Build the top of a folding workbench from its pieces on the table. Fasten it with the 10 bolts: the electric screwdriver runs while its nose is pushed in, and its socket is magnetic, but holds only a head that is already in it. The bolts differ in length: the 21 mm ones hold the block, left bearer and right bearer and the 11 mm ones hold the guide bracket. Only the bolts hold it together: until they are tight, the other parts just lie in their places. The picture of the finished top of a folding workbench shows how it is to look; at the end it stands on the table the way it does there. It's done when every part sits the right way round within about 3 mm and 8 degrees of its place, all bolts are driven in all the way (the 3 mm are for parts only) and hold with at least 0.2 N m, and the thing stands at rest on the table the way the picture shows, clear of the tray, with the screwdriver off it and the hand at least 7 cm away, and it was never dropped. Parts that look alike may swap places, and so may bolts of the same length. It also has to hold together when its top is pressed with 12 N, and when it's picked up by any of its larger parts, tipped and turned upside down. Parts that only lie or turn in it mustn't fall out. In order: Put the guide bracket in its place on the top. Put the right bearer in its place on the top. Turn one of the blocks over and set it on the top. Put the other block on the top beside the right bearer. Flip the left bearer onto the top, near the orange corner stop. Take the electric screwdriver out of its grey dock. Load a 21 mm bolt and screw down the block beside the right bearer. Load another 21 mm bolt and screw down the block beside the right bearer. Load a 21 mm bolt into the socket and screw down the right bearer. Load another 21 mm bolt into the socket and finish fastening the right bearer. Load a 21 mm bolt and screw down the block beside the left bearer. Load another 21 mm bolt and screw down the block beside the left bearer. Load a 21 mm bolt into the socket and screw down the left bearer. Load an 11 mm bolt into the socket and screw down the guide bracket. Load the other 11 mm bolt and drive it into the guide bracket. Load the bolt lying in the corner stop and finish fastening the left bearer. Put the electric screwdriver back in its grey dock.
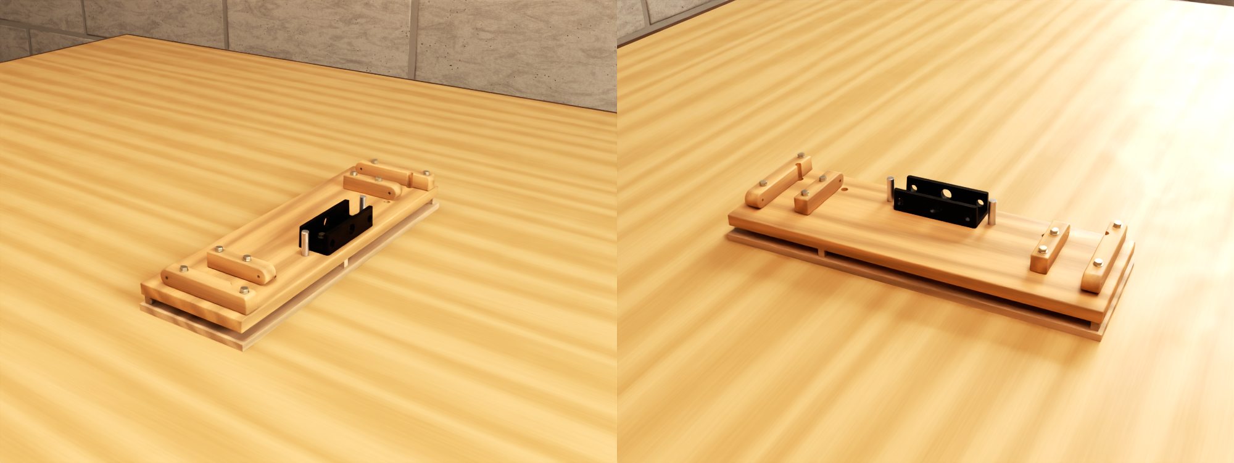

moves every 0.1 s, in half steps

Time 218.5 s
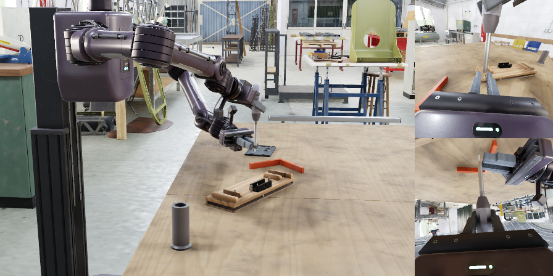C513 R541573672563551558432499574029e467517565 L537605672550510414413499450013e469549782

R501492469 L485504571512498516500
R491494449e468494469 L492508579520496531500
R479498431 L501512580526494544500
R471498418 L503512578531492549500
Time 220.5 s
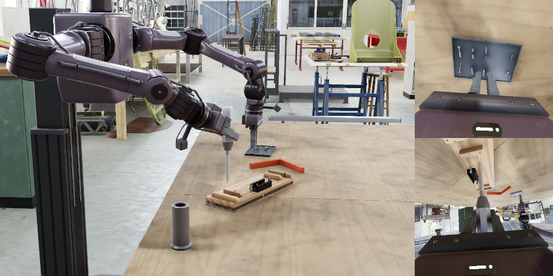C513 R516581603561551560430500572029e402522544 L542623746499600500475500403013e483524777

hold
hold
hold
hold
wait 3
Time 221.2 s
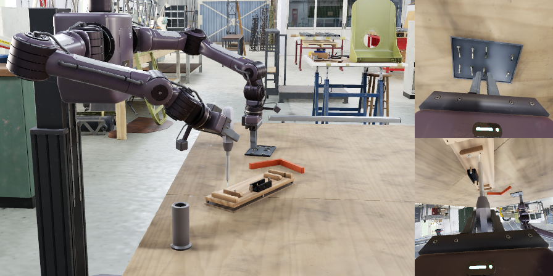C513 R516581603561551560430500572029e402522544 L542624745500600500475500403013e483524777

hold
hold
hold
hold
hold
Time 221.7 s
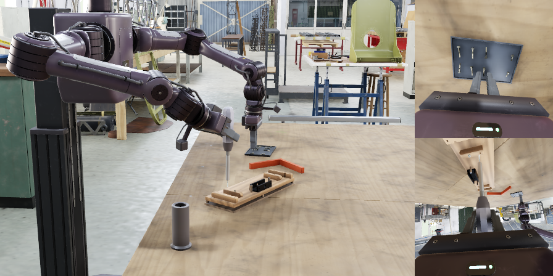C513 R516581603561551560430500572029e402522544 L542624745500600500475500403013e483524777

hold
hold
hold
hold
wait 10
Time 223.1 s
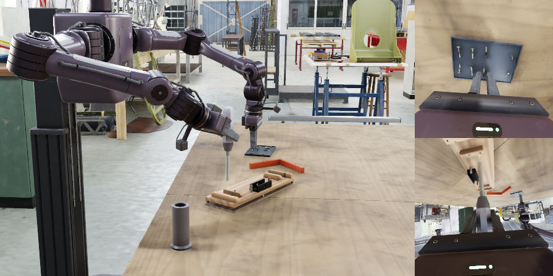C513 R516581603561551560430500572029e402522544 L542624745500600500475500403013e483524777

R495498503 L499504502
R494498506 L499510502
R496500505 L497512501
R497502503 L497510501500500500494
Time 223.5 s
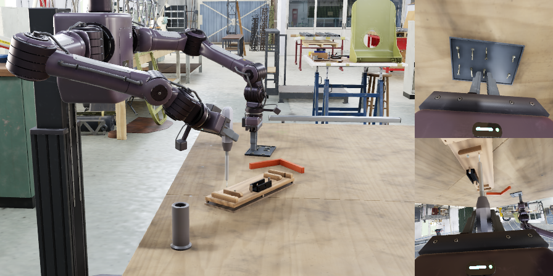C513 R516581604561551560430500572029e402522544 L543626746500600500475500403013e483525777

R497502501
R498500499
R498500499
R497500501
